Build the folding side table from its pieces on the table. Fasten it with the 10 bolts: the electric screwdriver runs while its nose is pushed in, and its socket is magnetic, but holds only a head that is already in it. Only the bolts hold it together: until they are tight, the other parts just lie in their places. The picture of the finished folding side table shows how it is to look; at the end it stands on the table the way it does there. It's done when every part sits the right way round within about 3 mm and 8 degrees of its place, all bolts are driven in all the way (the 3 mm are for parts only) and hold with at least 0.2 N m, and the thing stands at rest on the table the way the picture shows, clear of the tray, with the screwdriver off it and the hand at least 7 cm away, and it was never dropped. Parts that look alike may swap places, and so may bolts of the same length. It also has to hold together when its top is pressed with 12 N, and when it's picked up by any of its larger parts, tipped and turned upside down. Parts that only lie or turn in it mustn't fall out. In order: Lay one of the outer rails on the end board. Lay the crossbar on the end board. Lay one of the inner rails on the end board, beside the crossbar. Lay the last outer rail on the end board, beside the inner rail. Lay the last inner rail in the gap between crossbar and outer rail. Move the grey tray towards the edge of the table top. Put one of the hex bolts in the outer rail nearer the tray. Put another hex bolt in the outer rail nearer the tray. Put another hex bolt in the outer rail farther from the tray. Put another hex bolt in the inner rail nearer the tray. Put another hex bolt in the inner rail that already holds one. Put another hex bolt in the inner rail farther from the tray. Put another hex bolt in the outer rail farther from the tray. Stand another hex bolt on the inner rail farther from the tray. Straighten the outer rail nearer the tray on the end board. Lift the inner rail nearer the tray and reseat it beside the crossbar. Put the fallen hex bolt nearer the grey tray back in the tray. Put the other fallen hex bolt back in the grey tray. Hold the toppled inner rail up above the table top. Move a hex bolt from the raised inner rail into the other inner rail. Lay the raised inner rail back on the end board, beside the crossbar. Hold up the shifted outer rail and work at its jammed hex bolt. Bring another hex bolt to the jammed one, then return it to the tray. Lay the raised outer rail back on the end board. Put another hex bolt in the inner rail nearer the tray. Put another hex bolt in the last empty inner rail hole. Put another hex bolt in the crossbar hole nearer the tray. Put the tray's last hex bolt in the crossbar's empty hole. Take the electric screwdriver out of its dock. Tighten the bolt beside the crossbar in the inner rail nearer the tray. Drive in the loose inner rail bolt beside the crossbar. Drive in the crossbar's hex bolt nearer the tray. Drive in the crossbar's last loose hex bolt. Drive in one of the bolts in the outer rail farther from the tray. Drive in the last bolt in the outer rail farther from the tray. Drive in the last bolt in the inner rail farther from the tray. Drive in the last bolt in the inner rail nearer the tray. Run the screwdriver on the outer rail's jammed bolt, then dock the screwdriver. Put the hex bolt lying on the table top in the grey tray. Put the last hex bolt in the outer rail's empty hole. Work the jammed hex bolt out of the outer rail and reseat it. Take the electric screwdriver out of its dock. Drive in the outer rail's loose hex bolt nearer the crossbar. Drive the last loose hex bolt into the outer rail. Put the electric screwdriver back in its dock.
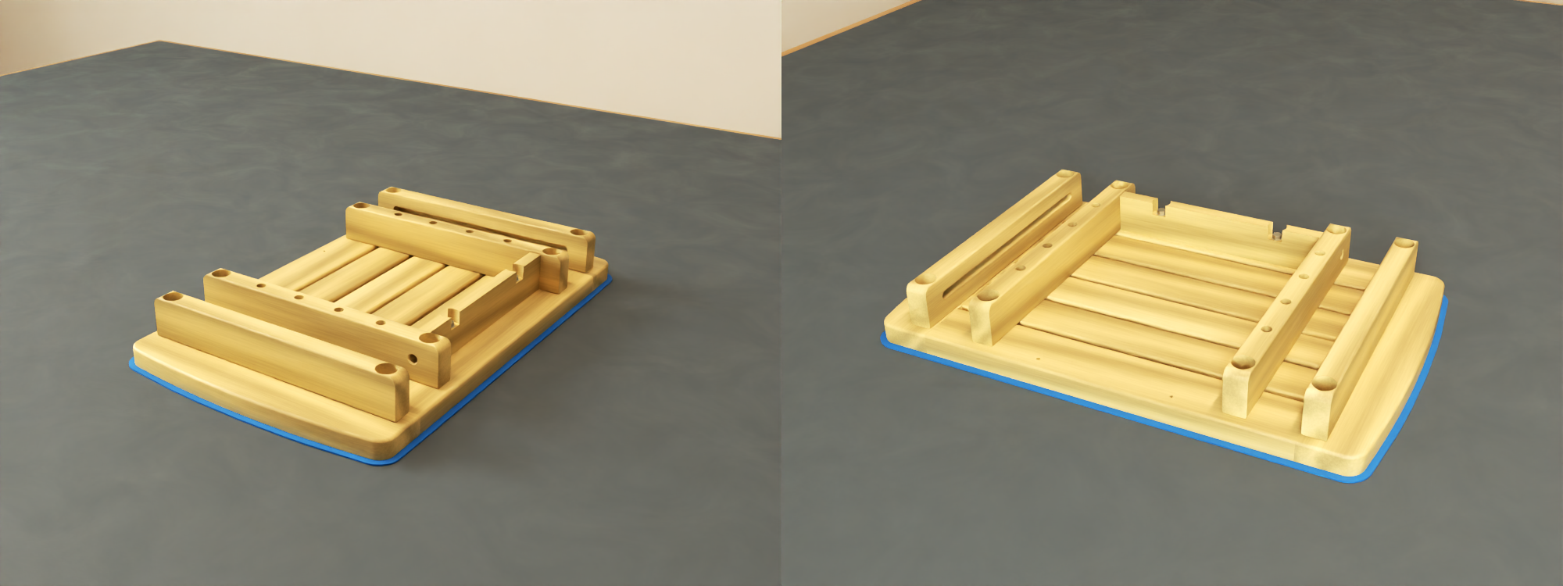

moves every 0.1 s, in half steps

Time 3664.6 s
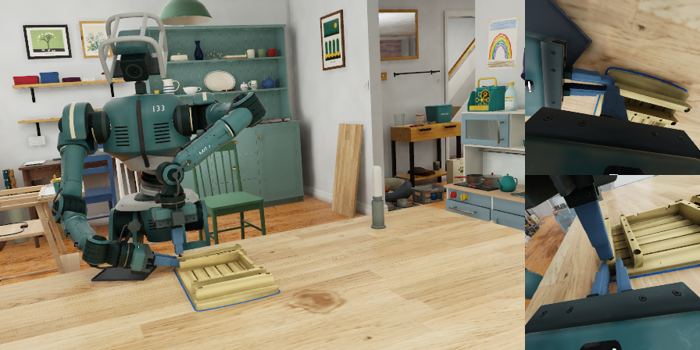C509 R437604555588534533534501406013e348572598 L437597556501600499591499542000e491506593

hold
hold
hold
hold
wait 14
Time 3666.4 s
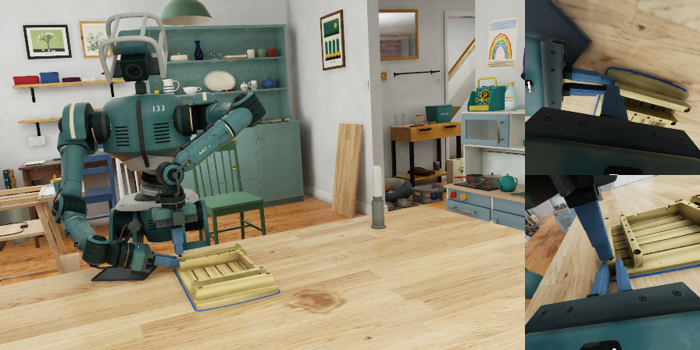C509 R437604555588534533534501406013e348572598 L437597556501600499591499542000e491506593

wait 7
R500500500500500500500
hold
hold
hold
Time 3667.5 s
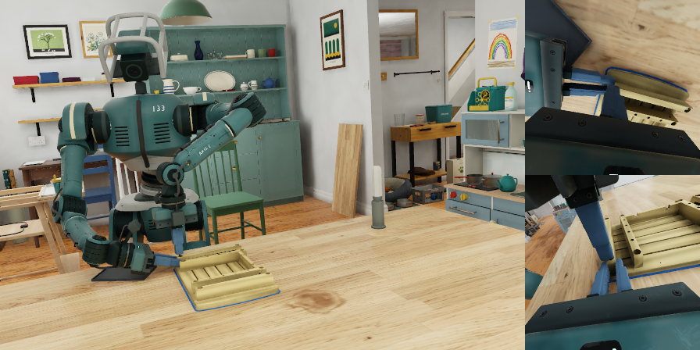C509 R437604555588534533534501406013e348572598 L437597556501600499591499542000e491506593

hold
hold
hold
hold
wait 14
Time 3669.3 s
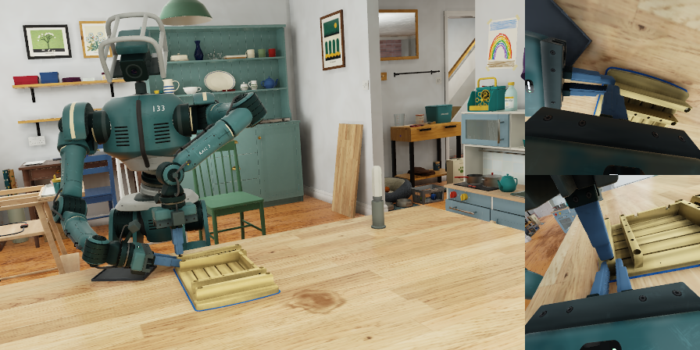C509 R437604555588534533534501406013e348572598 L437597556501600499591499542000e491506593

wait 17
L500498500
L500496500
L500490500500500500514
L500486503502500501510
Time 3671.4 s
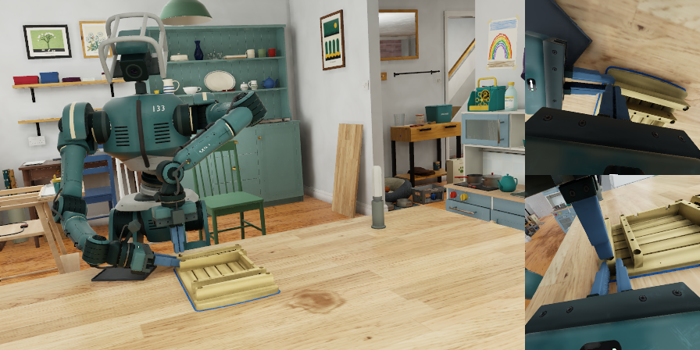C509 R437604555588534533534501406013e348572598 L437596556501600499591499542007e491506593

L500486503
L500486503
L502488501
hold
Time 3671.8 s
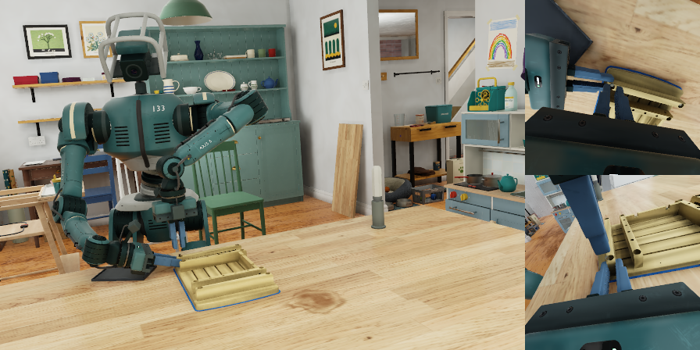C509 R437604555588534533534501406013e348572598 L437593556500600500591500542010e492504594

hold
hold
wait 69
L500504500
L500508500
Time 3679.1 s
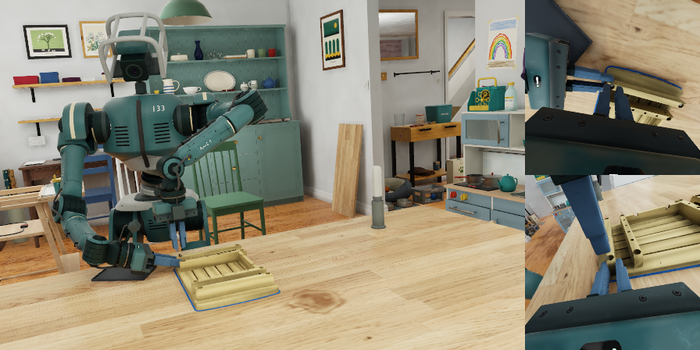C509 R437604555588534533534501406013e348572598 L437593556500600500591500542010e492504594

L500510500
L498512499
L498512499
L500510500
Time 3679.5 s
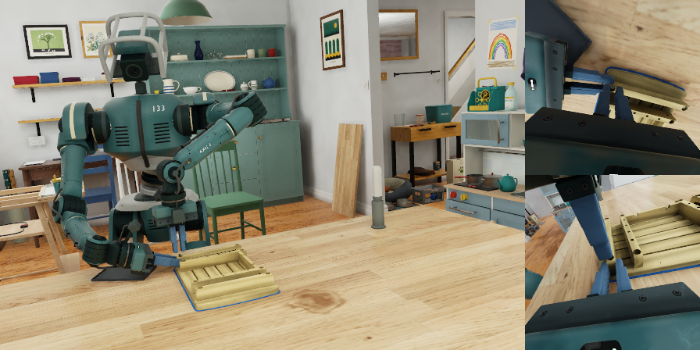C509 R437604555588534533534501406013e348572598 L437596556501600500591499542010e491506593

L500510500
L500512500
L500512500
L500510500
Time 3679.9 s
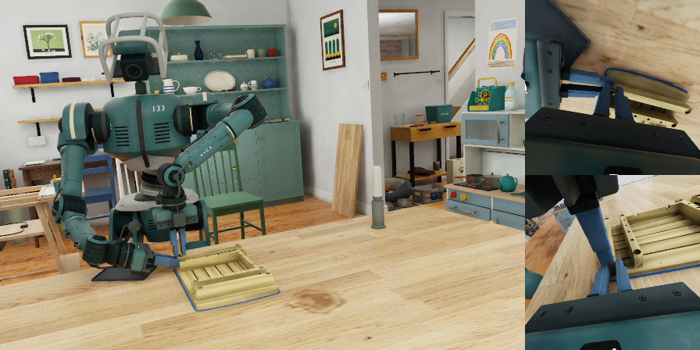C509 R437604555588534533534501406013e348572598 L437598556500600500591500542010e491507593

L500508500
hold
L500504500
hold
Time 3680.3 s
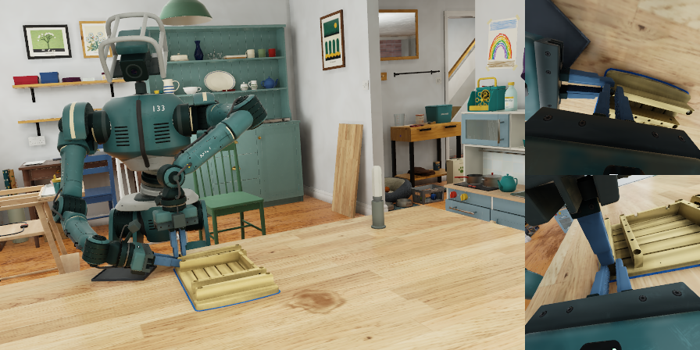C509 R437604555588534533534501406013e348572598 L437599556501600500591499542010e491508593

hold
L500504500500500500490
hold
hold
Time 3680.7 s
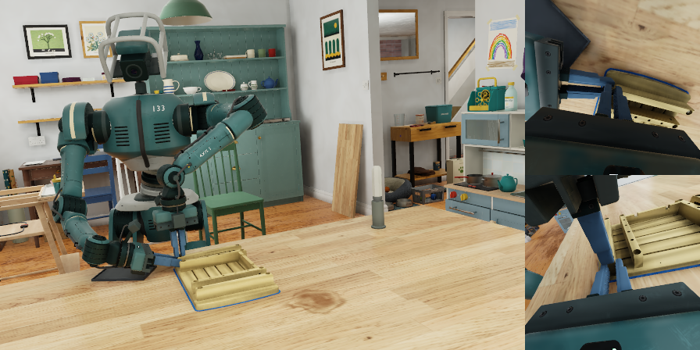C509 R437604555588534533534501406013e348572598 L437599556501600500591499542006e491508593

hold
hold
hold
hold
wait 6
